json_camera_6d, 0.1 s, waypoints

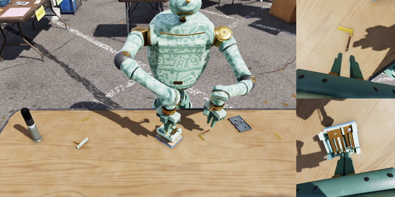R 96 154 1143, 0 78 63, 75 42 -51, 0. L 337 132 1214, -2 75 66, -49 -59 65, 20. Base. Camera 1695, 0 -78 -63
{"right": {"position": [0.096, 0.154, 1.143], "rotation": [0.657, -0.472, 0.587, 0.753, 0.417, -0.508], "gripper": 0.000}, "left": {"position": [0.337, 0.132, 1.214], "rotation": [-0.872, 0.309, -0.380, -0.489, -0.585, 0.646], "gripper": 0.020}, "base": [0.000, 0.000, 0.000]}

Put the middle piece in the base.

{"right": {"position": [0.096, 0.158, 1.146], "rotation": [0.657, -0.472, 0.588, 0.754, 0.417, -0.508], "gripper": 0.000}, "left": {"position": [0.337, 0.131, 1.214], "rotation": [-0.865, 0.318, -0.389, -0.502, -0.583, 0.639], "gripper": 0.020}, "base": [0.000, 0.000, 0.000]}
